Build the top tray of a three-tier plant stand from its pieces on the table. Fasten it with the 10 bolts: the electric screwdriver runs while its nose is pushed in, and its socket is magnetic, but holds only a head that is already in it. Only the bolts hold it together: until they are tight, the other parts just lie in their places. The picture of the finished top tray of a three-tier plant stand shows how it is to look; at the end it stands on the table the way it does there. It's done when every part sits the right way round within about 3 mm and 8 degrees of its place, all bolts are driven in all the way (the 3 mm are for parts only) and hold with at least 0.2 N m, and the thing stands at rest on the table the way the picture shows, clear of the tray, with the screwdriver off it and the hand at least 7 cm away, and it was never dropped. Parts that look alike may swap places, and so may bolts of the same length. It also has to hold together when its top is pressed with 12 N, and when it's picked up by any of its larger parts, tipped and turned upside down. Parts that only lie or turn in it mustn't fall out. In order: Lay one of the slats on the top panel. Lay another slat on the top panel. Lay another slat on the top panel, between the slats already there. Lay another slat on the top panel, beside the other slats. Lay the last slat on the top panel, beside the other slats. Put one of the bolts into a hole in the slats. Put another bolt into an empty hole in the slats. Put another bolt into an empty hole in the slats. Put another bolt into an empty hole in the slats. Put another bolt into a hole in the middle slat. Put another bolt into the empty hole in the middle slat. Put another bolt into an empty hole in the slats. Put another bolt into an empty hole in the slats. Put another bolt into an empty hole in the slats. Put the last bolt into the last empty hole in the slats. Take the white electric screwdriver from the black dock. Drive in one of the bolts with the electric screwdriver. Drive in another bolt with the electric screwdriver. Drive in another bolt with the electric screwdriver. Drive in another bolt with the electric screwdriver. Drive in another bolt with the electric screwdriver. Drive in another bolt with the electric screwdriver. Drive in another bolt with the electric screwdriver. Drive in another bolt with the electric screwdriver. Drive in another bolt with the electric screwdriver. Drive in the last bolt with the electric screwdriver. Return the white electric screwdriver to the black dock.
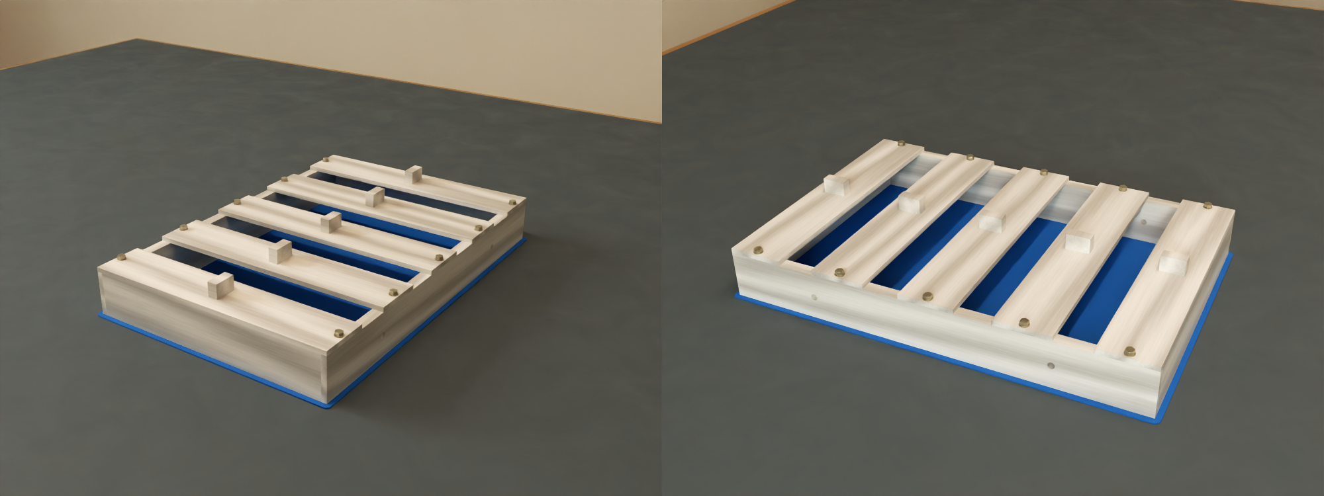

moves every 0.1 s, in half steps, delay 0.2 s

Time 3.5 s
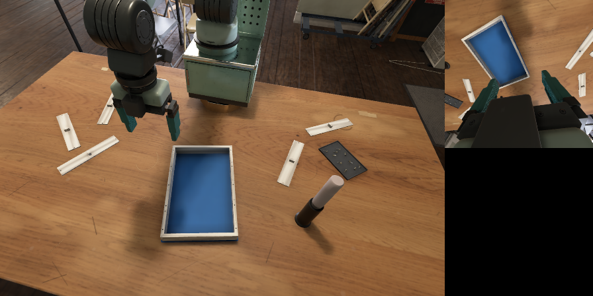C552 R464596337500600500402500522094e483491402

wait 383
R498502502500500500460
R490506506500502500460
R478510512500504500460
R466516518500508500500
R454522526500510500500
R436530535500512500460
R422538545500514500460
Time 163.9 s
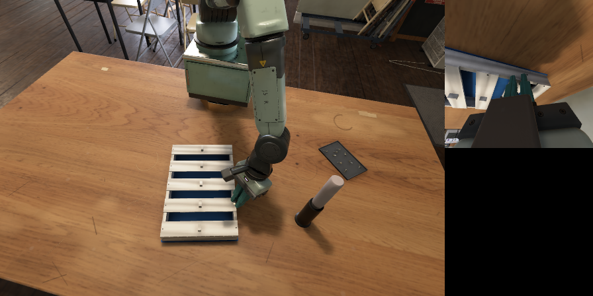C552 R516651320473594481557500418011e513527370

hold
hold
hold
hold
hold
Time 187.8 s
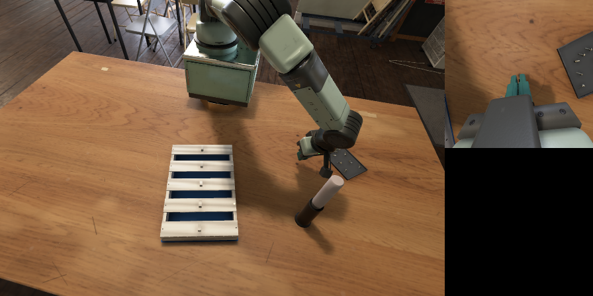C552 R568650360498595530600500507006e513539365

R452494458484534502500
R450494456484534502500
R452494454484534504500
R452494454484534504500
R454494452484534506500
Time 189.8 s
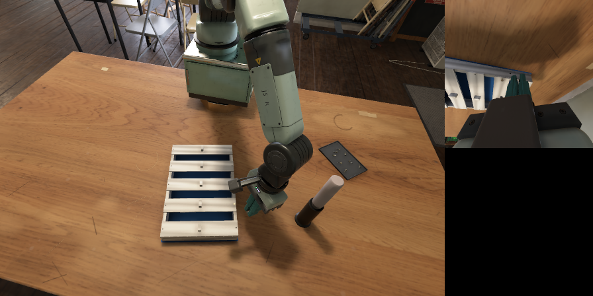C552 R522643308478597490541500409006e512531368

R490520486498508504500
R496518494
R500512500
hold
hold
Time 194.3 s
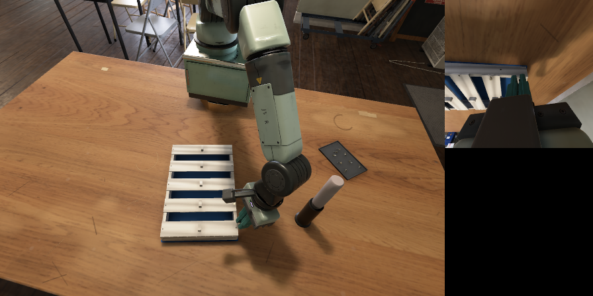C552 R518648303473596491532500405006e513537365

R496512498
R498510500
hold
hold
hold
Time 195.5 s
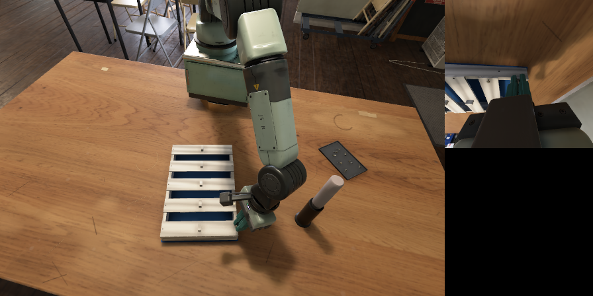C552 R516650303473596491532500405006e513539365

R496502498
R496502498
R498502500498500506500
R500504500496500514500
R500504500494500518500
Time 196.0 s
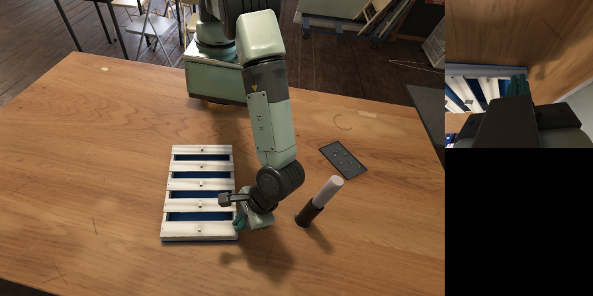C552 R516651302472595490532500405006e513539365

R500502500492500520500
R500504500492500520500
R500504500494500522500
R500502500496500514500
hold
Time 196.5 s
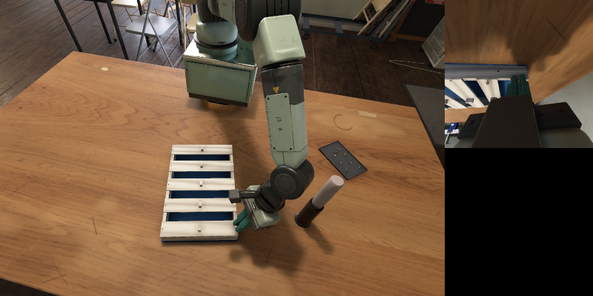C552 R516651302455588485532500405006e525542367

hold
hold
hold
R500500500500500500514
R500500500500500500505
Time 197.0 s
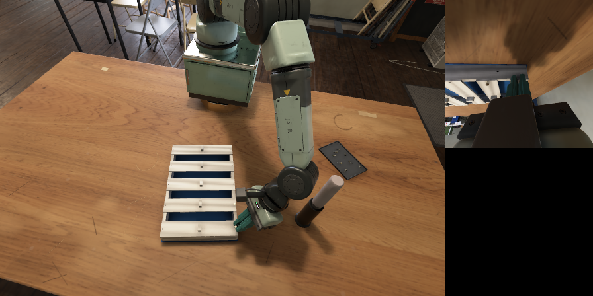C552 R516652302453587484532500405006e526543367

hold
hold
hold
hold
hold
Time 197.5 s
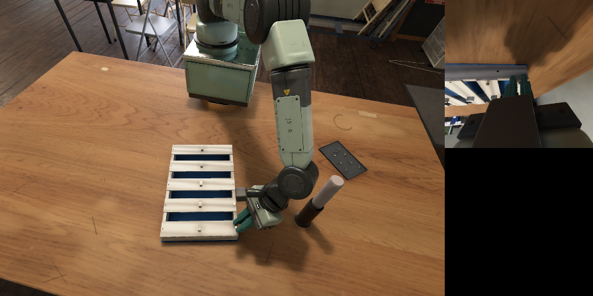C552 R516651302453587484532500405011e526543367

hold
hold
hold
hold
hold
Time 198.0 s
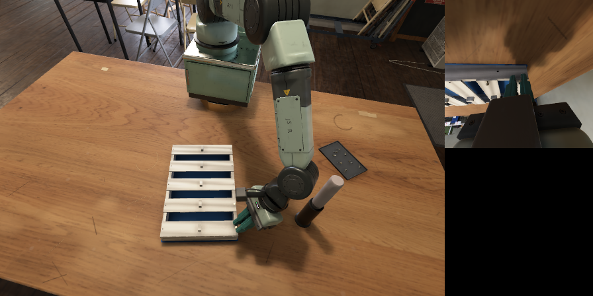C552 R516651302453587484532500405011e526543367

hold
hold
hold
hold
hold
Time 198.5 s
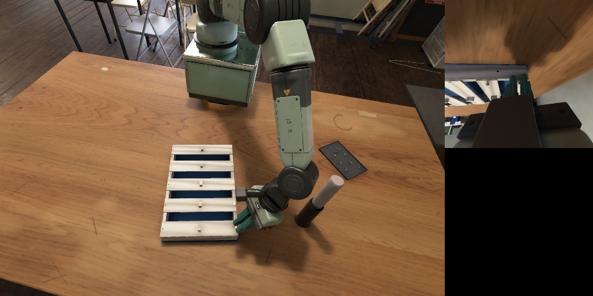C552 R516651302453587484532500405011e526543367

hold
hold
hold
hold
hold
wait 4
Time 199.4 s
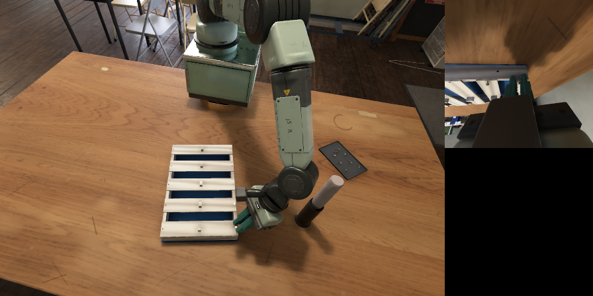C552 R516651302453587484532500405011e526543367

hold
hold
hold
hold
hold
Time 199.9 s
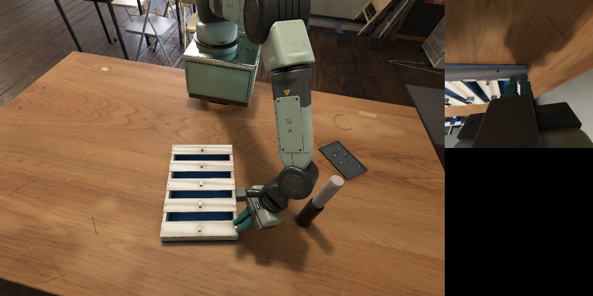C552 R516651302453587484532500405011e526543367

hold
hold
hold
hold
hold
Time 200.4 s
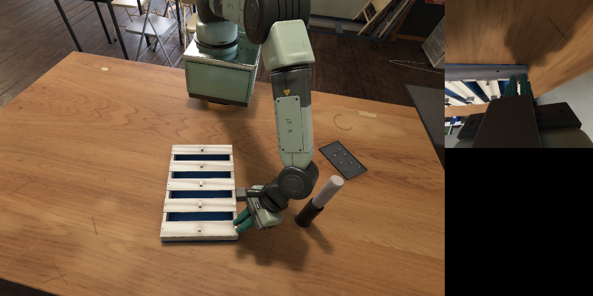C552 R516651302453587484532500405011e526543367

hold
hold
hold
hold
hold
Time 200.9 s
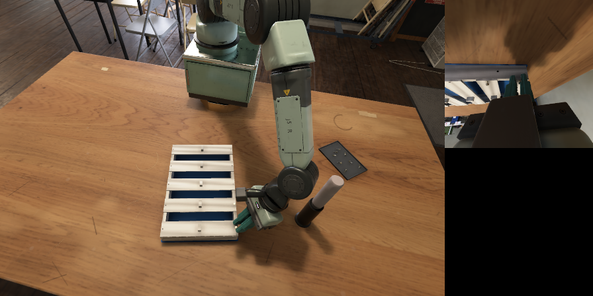C552 R516651302453587484532500405011e526543367

hold
hold
hold
hold
hold
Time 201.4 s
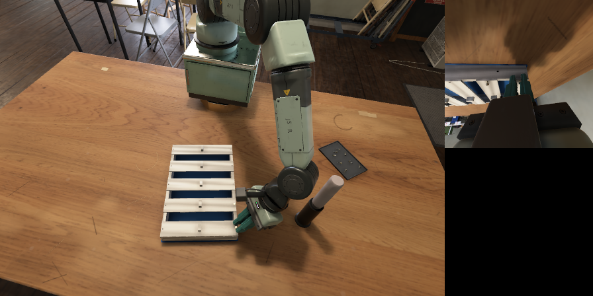C552 R516651302453587484532500405011e526543367

hold
hold
hold
hold
hold
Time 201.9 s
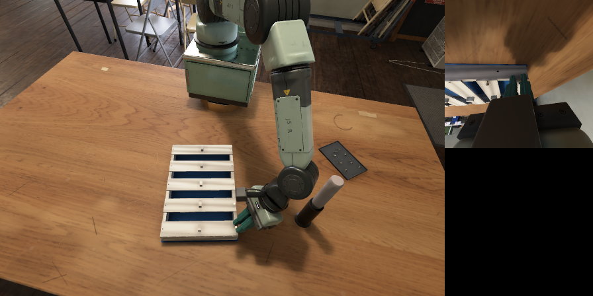C552 R516651302453587484532500405011e526543367

hold
R500492500
R502484502
R512474512500496498500
R526470524502492494500
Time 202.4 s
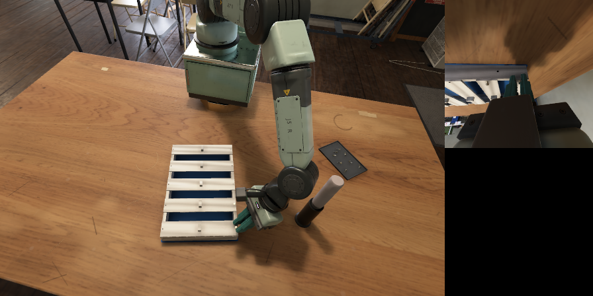C552 R516651302453587484532500405011e526542367

R544474544506488488500
R561480561508482482500
R573484573508478480500
R577486577510478480500
R579486581512476480500
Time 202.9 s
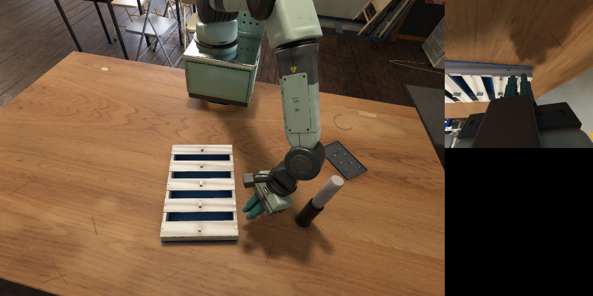C552 R526645313464592483542500409011e526528373

R577486581514476478500
R577488579514476478500
R579490577514476480500
R587492575516476480500
R591494571518476480500
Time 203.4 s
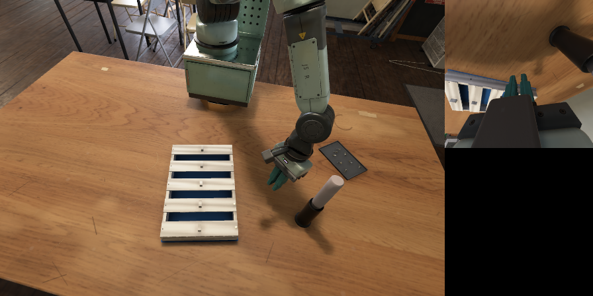C552 R546641333484598487560499420011e525517379

R595498569518476482500
R597504567520474482500
R599508563520474482500
R596508555520476484500
R600510553520476486500
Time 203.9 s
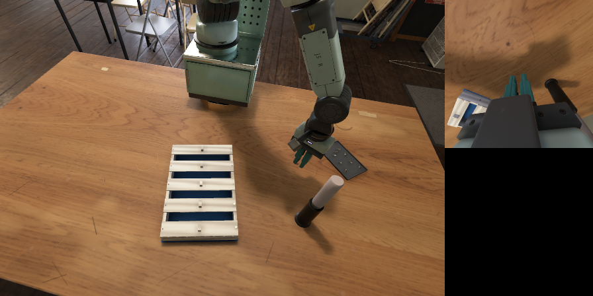C552 R571641353503600503577500437011e524519377

R600514547520476486500
R602516545520476486500
R604518543522476486500
R598516541522476488500
R590516539520478490500
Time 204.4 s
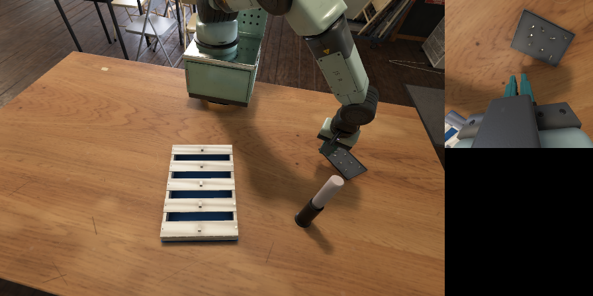C552 R595644365511597520588500453011e531535372

R582514537518480492500
R570514529516484494500
R552514520512488496500
R536516514508492496500
R520518508
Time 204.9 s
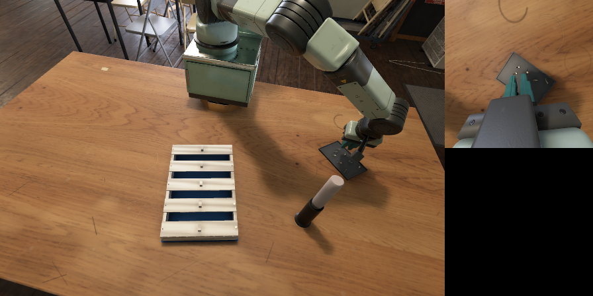C552 R617648374512591539595500470011e542552372

R506516502
hold
hold
R500500500
hold
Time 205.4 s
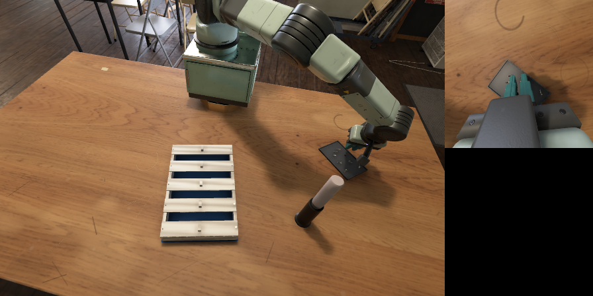C552 R619651375513591540596500471011e544556372

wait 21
R500502500504500498500
R502504500510500498500
R500510498518502496500
R500514498526502492500
R498516498530502490500
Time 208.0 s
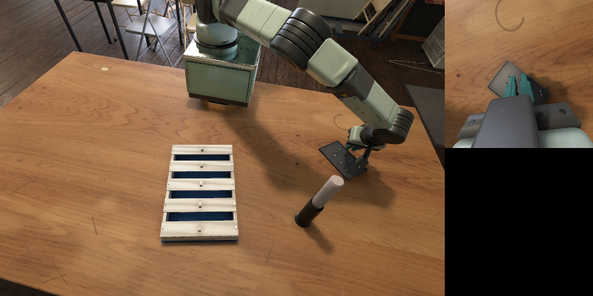C552 R619652375515587548596500470011e544560372

R500518500534502488500
R500518500534502488500
R500518498530504490500
R500516498524502492500
R500514498516502494500
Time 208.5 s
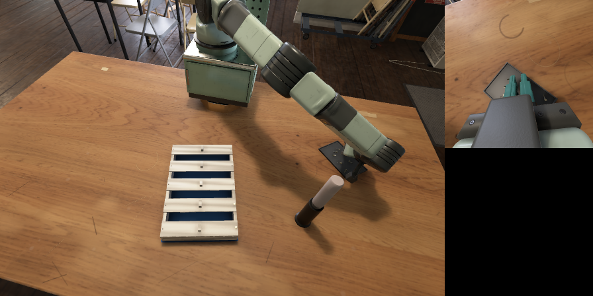C552 R619656374523569569595500468011e542579371

R500512500
R500512500502500500500
hold
hold
hold
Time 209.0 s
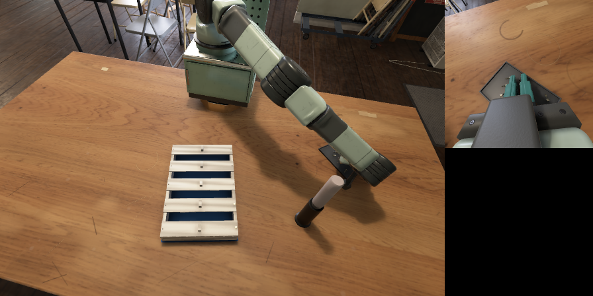C552 R619659374524564572595500468011e544586374

hold
hold
hold
hold
hold
hold
hold
hold
hold
hold
R500502500500500500489
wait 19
R500500500
R500492500
R498482500498502500500
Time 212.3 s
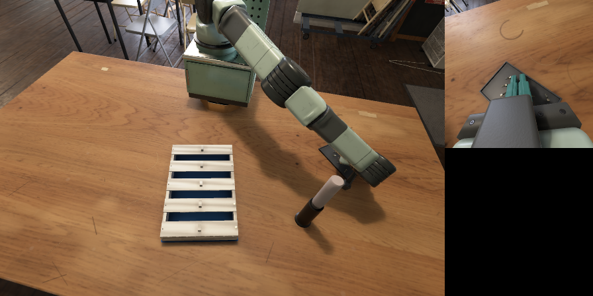C552 R619659374524564573595500468006e544586374

R484470496494504502500
R464466492490508504500
R438472487484514506500
R414482485480520508500
R396488479476522512500
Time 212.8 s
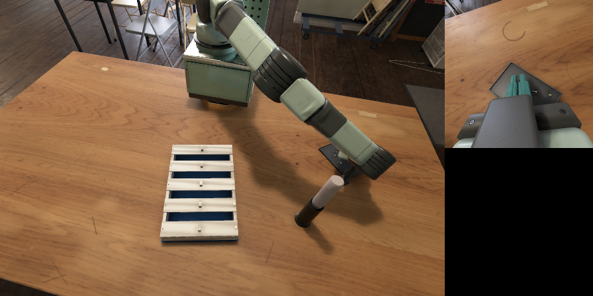C552 R610652373528571565592499461006e532573366

R390488479474524514500
R392488479474524516500
R390488477474524516500
R386490477476524518500
R384490477478524520500
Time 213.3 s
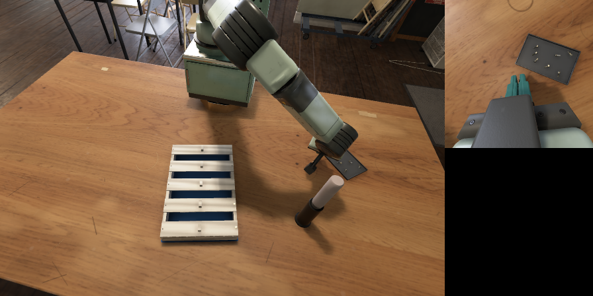C552 R585649367530585543583499444006e509546362

R384488477478524520500
R386488477478524520500
R386488479478524522500
R386488479480524524500
R384486477482524524500
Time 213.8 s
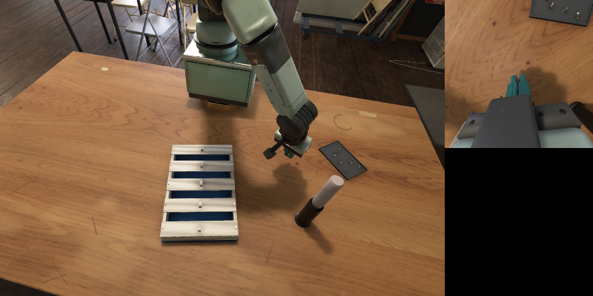C552 R553646361519597516567499426006e501524370

R386488477482524524500
R390488479484522524500
R398488481486522524500
R410492485488518522500
R428498491490514518500
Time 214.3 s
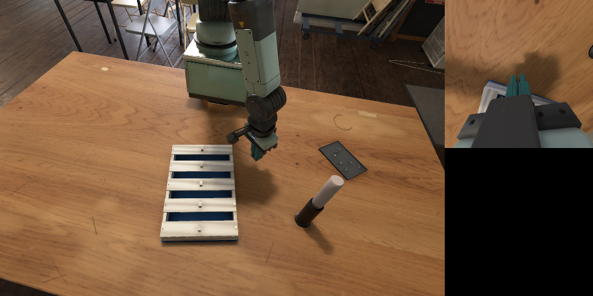C552 R527643355503600501552500415006e504510379

R450508494494510512500
R472516496496506508500
R488520498
R496516498
R500510500
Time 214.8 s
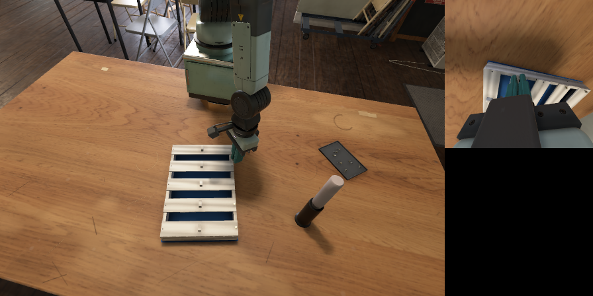C552 R515646354493600496545500411006e510510380

hold
hold
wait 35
R500502500
R500506498
R498512498
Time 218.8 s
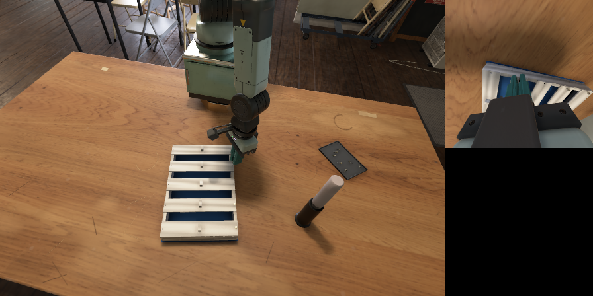C552 R516647354493600496545500411006e511511380

R498514498500502500500
R498512500
R500510500
R500506500
hold
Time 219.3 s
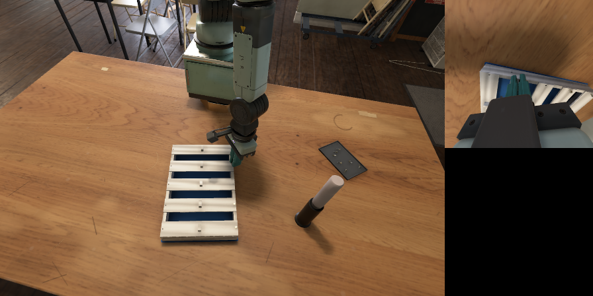C552 R515650353493600496545500410006e512513378

hold
hold
hold
hold
hold
R500502498
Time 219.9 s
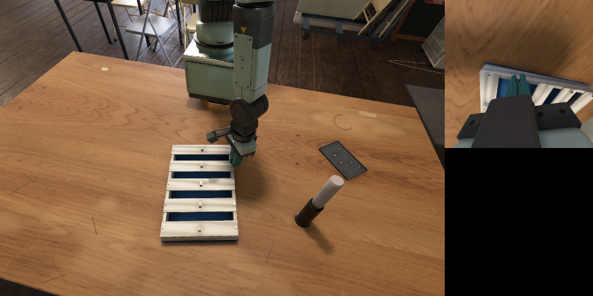C552 R515650353493600496545500410006e512513378

R498500498
R496502498
R496502498
R496502498
R498502498498500502500
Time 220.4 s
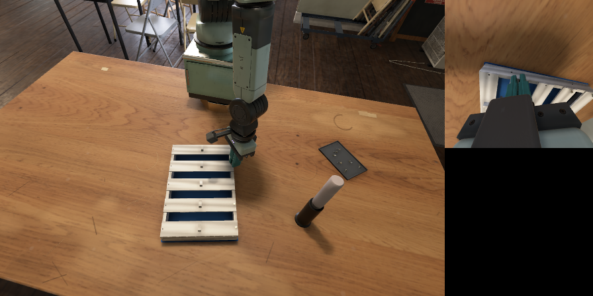C552 R515650353493600496545500411006e511513378

R500504500496500510500
R500504502492500520500
R500504502488500526500
R502504502488500526500
R502506502488500526500
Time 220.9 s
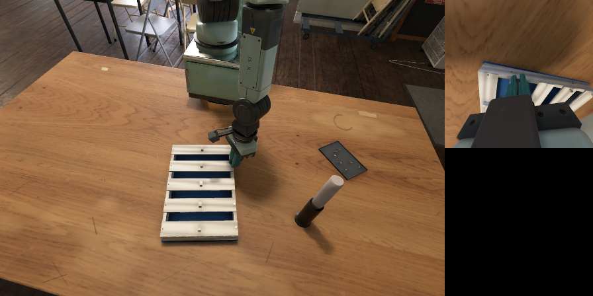C552 R515651353482598491545500411006e528515382

R502504500488500522500
R500502500492500514500
hold
hold
hold
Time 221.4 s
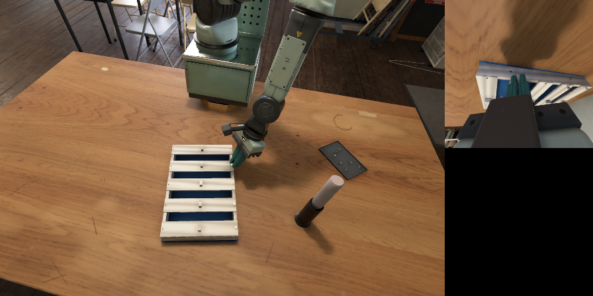C552 R515651353468593483545500410006e547520389

hold
R500500500500498500515
R500500500500500500505
hold
hold
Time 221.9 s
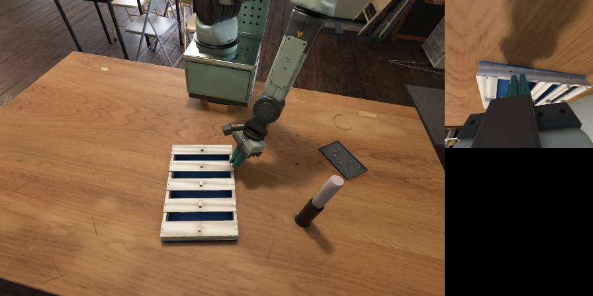C552 R515651353468593483545500411007e547520389

hold
hold
hold
hold
hold
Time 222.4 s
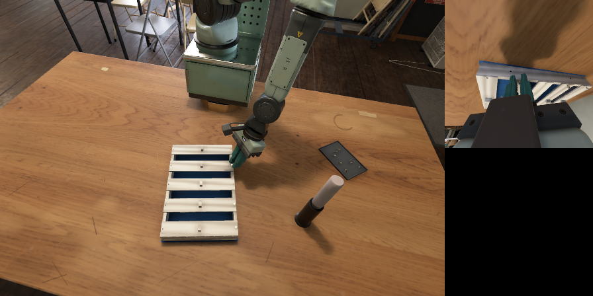C552 R515651353468593483545500410011e547520389

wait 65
R500494500
R502486500
R514478504502500498500
R530476508504502494500
R554482512506506488500
R578492515508510482500
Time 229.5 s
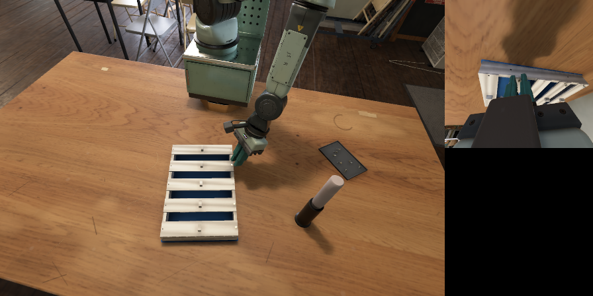C552 R519647354470594485544500410011e544516390

R598500521510512478500
R610502523510512474500
R614504523510514472500
R614504523510514472500e484506486
R614504523510514472500
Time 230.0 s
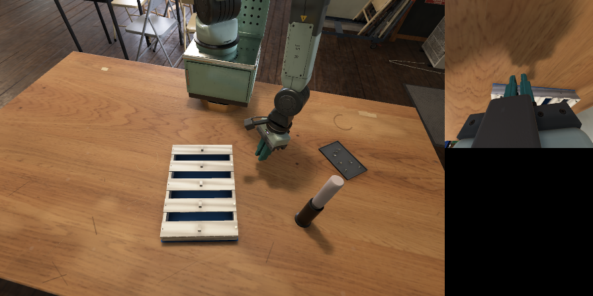C552 R542647359487599494535499406011e536512388

R612504523510512472500
R614504521508512472500
R614502521508512472500
R618502521506514470500
R616502519506514472500
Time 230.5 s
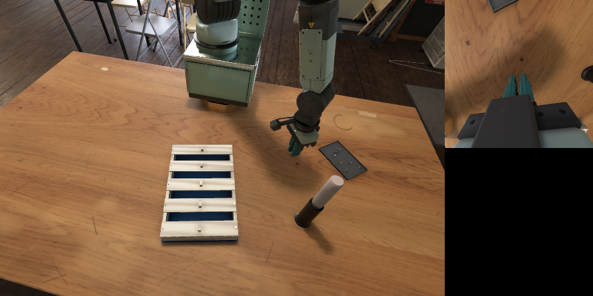C552 R571647365510599502524500403011e535516384

R612502519506512472500
R612500517504512472500
R596500513502512474500
R586502515502510478500
R564506511502508482500
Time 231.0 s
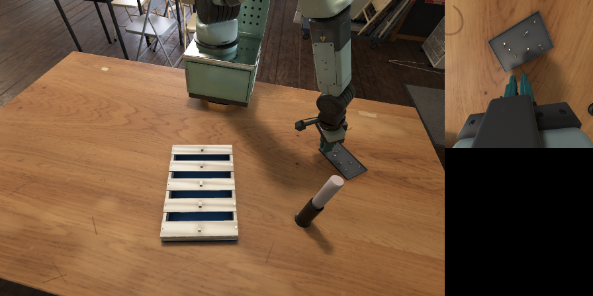C552 R601648371535593504512500401011e538523381

R544510508502506488500
R526512504
R512514500
R502512498
hold
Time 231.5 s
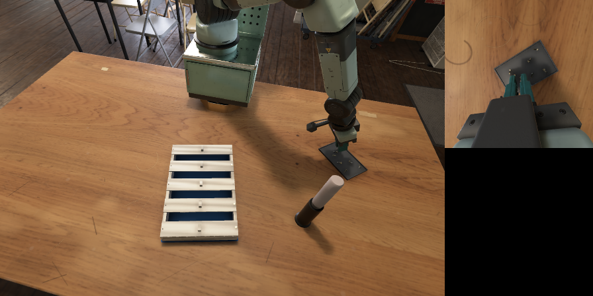C552 R610650372542591504508500400011e541529380

hold
hold
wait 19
R500500500500500498500
R500502502500500494500
R498508502500500488500
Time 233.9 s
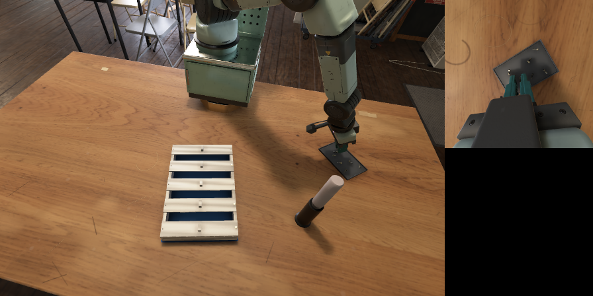C552 R610651372543590503508500400011e541529379

R498512500502500480500
R498514500504498472500
R498516500504498466500
R498516500502500462500
R498514500502500464500
